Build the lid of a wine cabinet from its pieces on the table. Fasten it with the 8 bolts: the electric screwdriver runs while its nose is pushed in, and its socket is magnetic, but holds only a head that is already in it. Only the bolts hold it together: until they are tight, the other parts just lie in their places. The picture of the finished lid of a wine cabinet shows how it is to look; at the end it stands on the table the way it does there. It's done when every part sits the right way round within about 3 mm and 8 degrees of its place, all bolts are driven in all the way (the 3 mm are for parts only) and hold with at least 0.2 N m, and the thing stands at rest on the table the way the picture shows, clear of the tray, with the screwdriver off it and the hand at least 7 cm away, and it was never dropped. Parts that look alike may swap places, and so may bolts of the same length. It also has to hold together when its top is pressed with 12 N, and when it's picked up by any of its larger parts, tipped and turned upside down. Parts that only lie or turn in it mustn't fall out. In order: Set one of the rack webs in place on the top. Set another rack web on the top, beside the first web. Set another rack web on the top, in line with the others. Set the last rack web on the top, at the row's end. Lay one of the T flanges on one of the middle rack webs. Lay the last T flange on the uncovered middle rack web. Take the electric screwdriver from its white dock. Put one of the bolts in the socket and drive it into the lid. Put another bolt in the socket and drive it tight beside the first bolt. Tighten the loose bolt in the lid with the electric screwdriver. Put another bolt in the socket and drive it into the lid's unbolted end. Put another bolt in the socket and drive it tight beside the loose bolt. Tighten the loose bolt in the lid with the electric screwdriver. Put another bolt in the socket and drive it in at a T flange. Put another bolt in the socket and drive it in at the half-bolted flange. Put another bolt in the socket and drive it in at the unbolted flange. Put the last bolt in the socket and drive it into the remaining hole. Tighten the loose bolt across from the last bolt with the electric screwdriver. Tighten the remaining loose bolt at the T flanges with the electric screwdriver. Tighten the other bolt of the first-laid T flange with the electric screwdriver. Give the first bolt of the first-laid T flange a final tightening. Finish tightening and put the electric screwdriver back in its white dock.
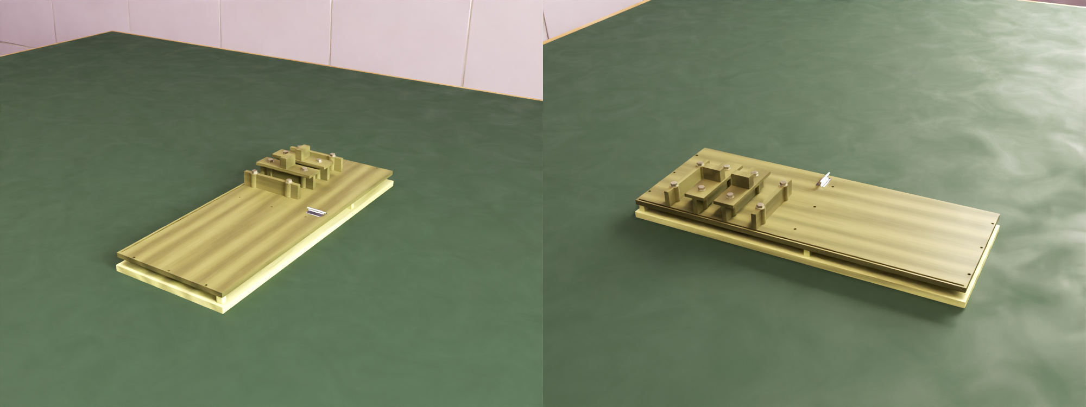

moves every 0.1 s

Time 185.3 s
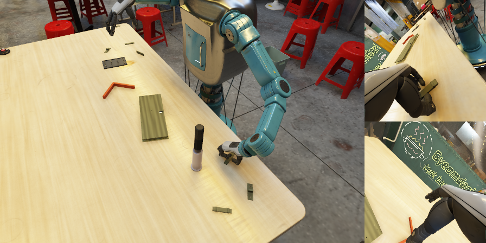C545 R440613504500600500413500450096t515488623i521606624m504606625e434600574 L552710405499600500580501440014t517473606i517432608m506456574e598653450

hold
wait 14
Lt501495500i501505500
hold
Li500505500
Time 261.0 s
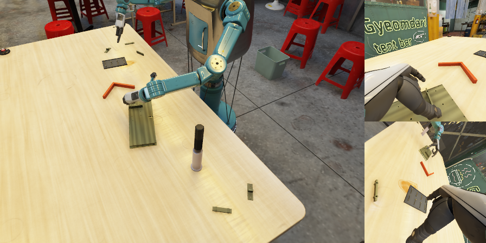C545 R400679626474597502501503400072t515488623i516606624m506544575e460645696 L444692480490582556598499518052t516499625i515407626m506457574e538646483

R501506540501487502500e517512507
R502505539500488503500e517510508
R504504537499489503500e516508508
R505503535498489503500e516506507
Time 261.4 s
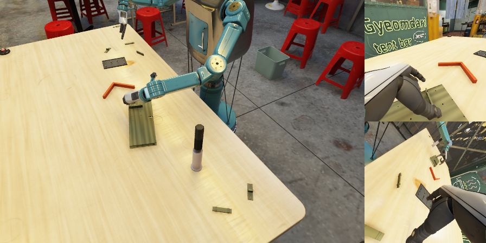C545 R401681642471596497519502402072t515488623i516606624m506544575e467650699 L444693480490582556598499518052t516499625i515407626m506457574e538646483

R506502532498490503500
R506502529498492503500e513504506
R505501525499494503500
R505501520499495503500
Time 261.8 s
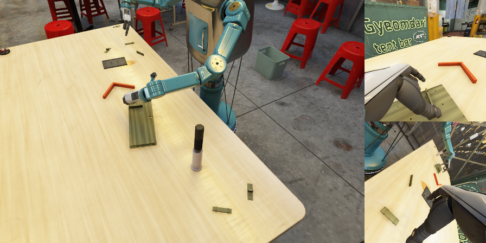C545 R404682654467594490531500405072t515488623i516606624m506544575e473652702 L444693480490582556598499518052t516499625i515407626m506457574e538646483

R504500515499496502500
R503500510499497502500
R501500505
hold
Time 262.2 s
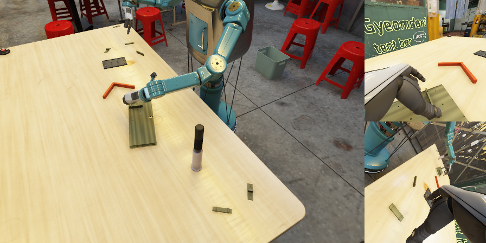C545 R405682659465593486535500406072t515488623i516606624m506544575e476652703 L444693480490582556598499518052t516499625i515407626m506457574e538646483

R500500501
hold
R500500500
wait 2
Rt500502501i500498501
R500503500t500507501i500493501
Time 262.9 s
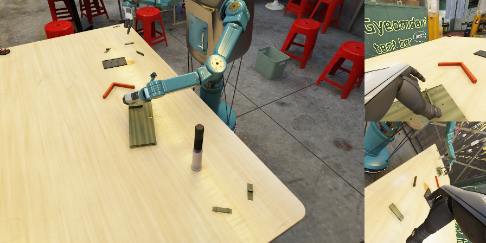C545 R405682659465593487535500406071t515489623i516604624m506544575e476652703 L444693480490582556598499518052t516499625i515407626m506457574e538646483

R500507500t500512501i500489501
R500512500t500513501i500488501
R500515500i500492498
R500518500t500505499i500491490
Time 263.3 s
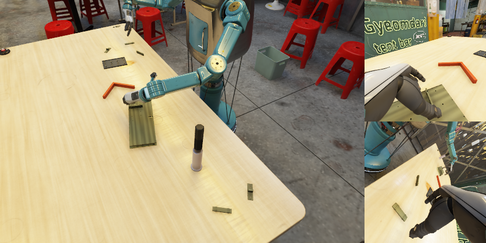C545 R405687659465593487535500406048t515503626i516589625m506544575e476653702 L444693480490582556598499518052t516499625i515407626m506457574e538646483

R500521500t500501497i500489483
R500522500t500505493i500490485
R500521500t500510485i501490491
R500518501t500511484i501490497
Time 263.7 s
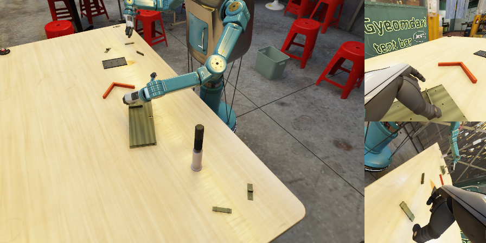C545 R405696659465593487535500406032t516512615i516574608m506544575e478656701 L444693480490582556598499518052t516499625i515407626m506457574e538646483

R500515500t501510488i501494499
R500514500t501510495i501495500
R500512499500501500500t501510498
R500510499t500502499i501495499m500500499
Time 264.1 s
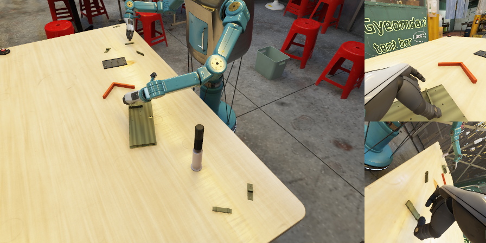C545 R405701659465593487534500406017t517524606i517568608m506544574e478658699 L444693480490582556598499518052t516499625i515407626m506457574e538646483

R501508500t500506498i501489496m500500497
R500505501t501513495i503484492
R500502500t501514495i502488494m500500497
Rt500497502i498509504m500500502
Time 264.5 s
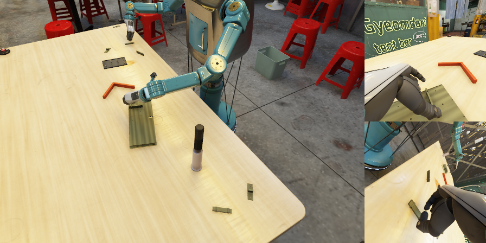C545 R405703659465593487534500406000t517536602i520553601m506543571e479659699 L444693480490582556598499518052t516499625i515407626m506457574e538646483

Rt500492504
Ri498512505
Rm500500501
hold
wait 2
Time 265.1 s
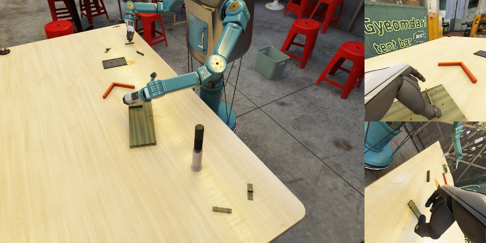C545 R405703659465593487534500406014t517527606i517567608m506543574e479659699 L444693480490582556598499518052t516499625i515407626m506457574e538646483

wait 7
R500503500
R500510499
R500516499
R500515500
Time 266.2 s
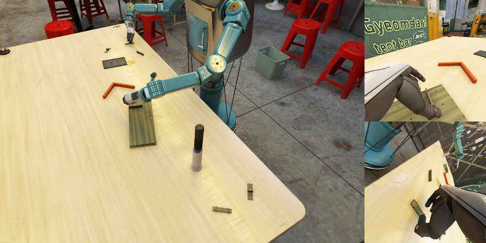C545 R405706658465593487534500406014t517527606i517567608m506543574e479660698 L444693480490582556598499518052t516499625i515407626m506457574e538646483

R500511501
R500506501
hold
hold
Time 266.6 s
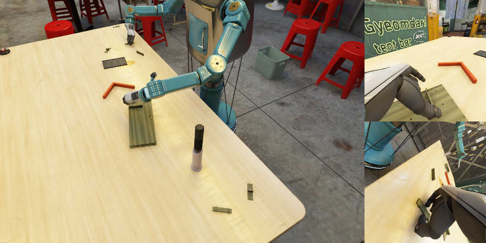C545 R405709659465593487534500406014t517527606i517567608m506543574e479661697 L444693480490582556598499518052t516499625i515407626m506457574e538646483

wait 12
Rt500502500i500499500
Rt500505500i500495500
hold
Ri500495500
Ri501495500
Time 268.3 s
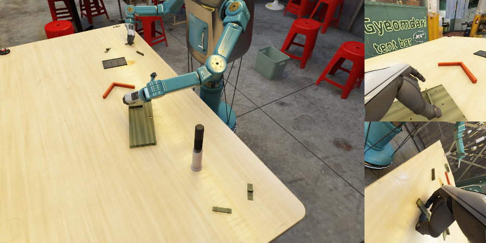C545 R405709659465593487534500406007t518531607i518563608m506543574e479661697 L444693480490582556598499518052t516499625i515407626m506457574e538646483

Rt500501500i501495500
Rt500502500i501495500
Rt500501500i499500500
Rt500501499i500499499
Rt501503498i501497498m500500497
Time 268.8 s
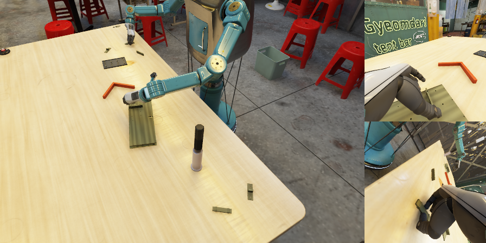C545 R405709659465593487534500406004t517532606i518559608m506543574e479661697 L444693480490582556598499518052t516499625i515407626m506457574e538646483

R500501500i501495498
Rt501504498i501494498m500500497
Rm500500497
Rt500504498m500500497
R500502500m500500497
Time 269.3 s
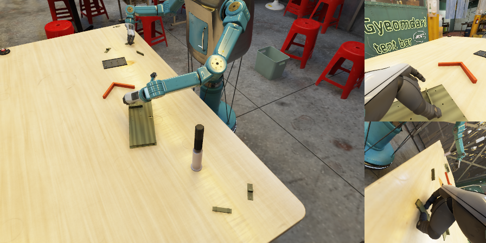C545 R405709659465593487534500406004t518533606i519559608m506543569e479661697 L444693480490582556598499518052t516499625i515407626m506457574e538646483

Rm500500497
Rm500500497
Rm500500497
Rm500500497
Rm500501498
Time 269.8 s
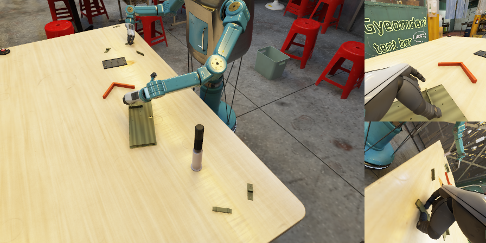C545 R405709659465593487534500406004t518533606i519559608m506544564e479661697 L444693480490582556598499518052t516499625i515407626m506457574e538646483

hold
Rm500501499
hold
hold
hold
hold
hold
hold
hold
Ri501494497
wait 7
R500498500 L499500503
R500491500 L497500508
R500481496501499499500 L494500516499500501500
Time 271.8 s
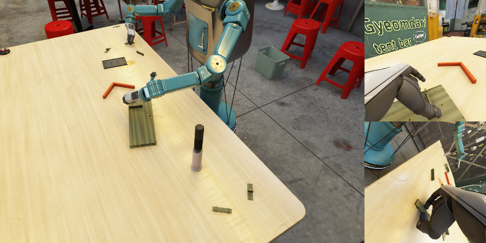C545 R405708659465593487534500406004t518533606i519559608m506545563e479661698 L443693481490582556598499518052t516499625i515407626m506457574e538647483

R501470489502498497500 L490500526498500502500
R503465478502497495500 L487500536497500503500
R507467466503496493500 L484501544496501504500
R509471458503496492500 L483501548496501505500
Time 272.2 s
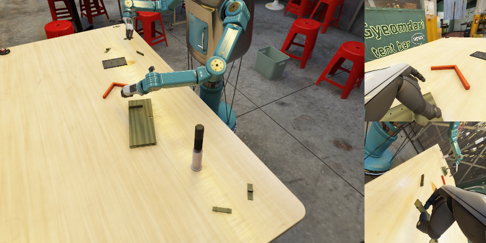C545 R407695650472595489538501407004t518533606i519559608m506545563e474657698 L438693495487584553598504517052t516499625i515407626m506457574e539649485

R510474455503497493500 L481501549496500505500
R510477454502497493500 L482501550495500505500
R510480453502497493500 L483502550495500505500
R509482452502497494500 L482502550495501506500e486508515
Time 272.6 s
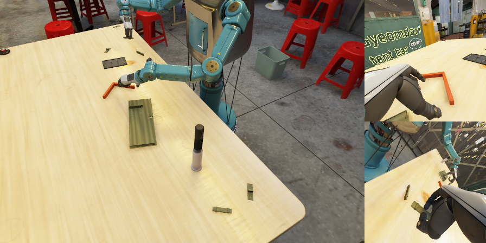C545 R411685631482598493542501409004t518533607i519559608m506545563e464655692 L430693515482586547598512517052t516499625i515407626m506457574e535653489

R510483451502497494500 L481501551495501506500
R511484451502497494500 L480499551494500506500
R511484452502497495500 L482500551494500506500
R510484452502497495500 L483500550495500506500
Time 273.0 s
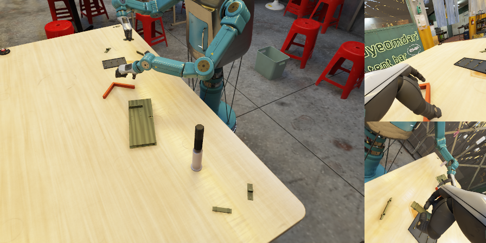C545 R416679611490599496546501411004t518533607i519559608m506545563e454656678 L422694536475588540597521515052t516499625i515407626m506457574e527658499

R510483453501498495500 L484502548495500505500
R509484455501498495500 L484502544495500505500
R509485460501498496500 L485501541496501504500
R508487465501498497500 L487500535497500503500
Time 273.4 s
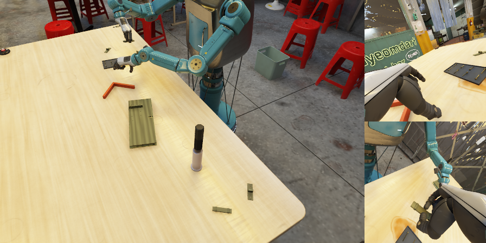C545 R420672593497600499549500413004t518533607i519559608m506545563e447655662 L415694555469588535595528512052t516499625i515407626m506457574e520662512

R507488471501499498500e490492477 L489500529498500503500
R505490477501499498500 L491500524
R503493483e494492488 L493500518499500501500
R502496488 L495500512499500501500
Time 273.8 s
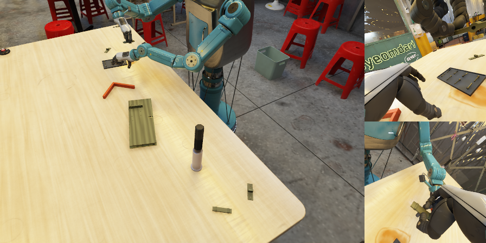C545 R423668583500600500550500414004t518533607i519559608m506545563e443651653 L411694565467588533594531512052t516499625i515407626m506457574e516662521

R501498495 L498500506
hold
R500500500
hold
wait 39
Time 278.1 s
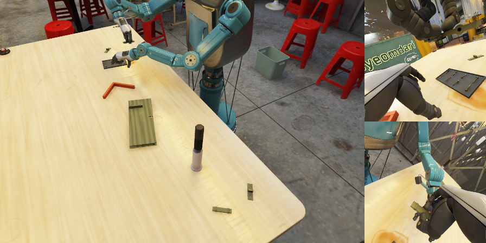C545 R423667581500600500550500413004t518533607i519559608m506545563e443651653 L410694566466588532594532511052t516499625i515407626m506457574e516662522

Rt501504498
hold
hold
Rt500504498
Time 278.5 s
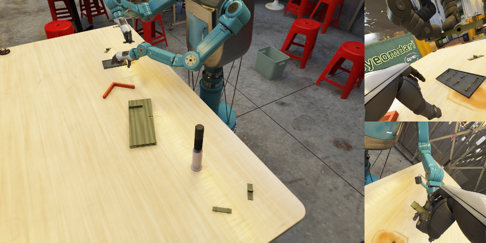C545 R423667581500600500550500413004t518533607i519558608m506545563e443651653 L410694566466588532594532511052t516499625i515407626m506457574e516662522

hold
hold
hold
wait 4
L500497500
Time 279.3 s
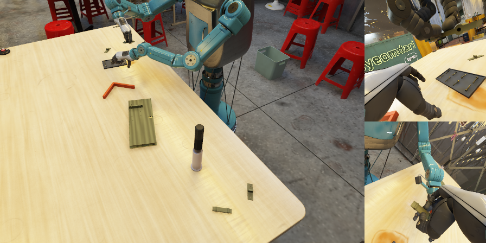C545 R423667581500600500550500413004t518533607i519558608m506545563e443651653 L410694566466588532594532511052t516499625i515407626m506457574e516662522

L500490500
L503481497e498494490
L510473490499499498500
L520472482499499497500
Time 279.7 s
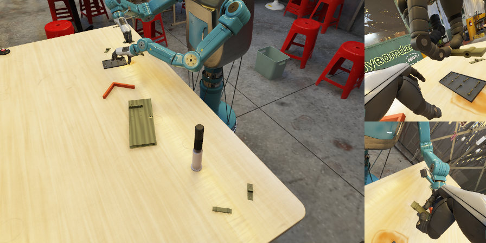C545 R423667581500600500550500413004t518533607i519558608m506545563e443651653 L413685564467589531594531512052t516499625i515407626m506457574e516661519

L530478474499499497500
L536486468499499497500
L538492465499499497500
L538495464499499497500
